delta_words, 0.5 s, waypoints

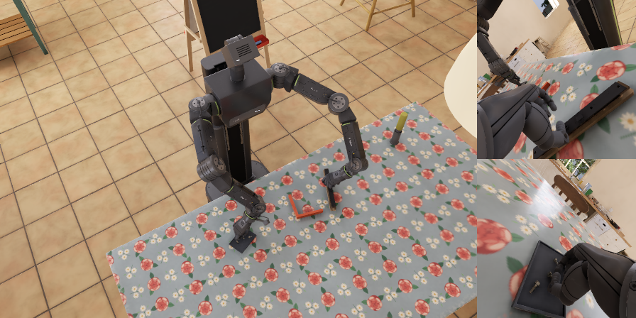R -95 1744 858, -5 100 -3, -80 -6 -60, 0, tips 15 34 87, 16 46 88, 5 36 59, -8 34 53, -18 34 47. L 343 1691 1099, -5 100 0, 100 5 4, 12, tips 14 -22 91, 14 -57 92, 5 -36 63, -8 -34 55, -18 -33 50. Base. Camera 2513, -5 80 60, 100 6 0

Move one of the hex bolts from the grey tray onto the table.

R left 1 down 12 tipaway 0 open 6t500492503i498507504m500500504r500500503l500499502 L right 0 tipaway 0 close 1t500500500i500500500m500500500r500500500l500500500 B500501500
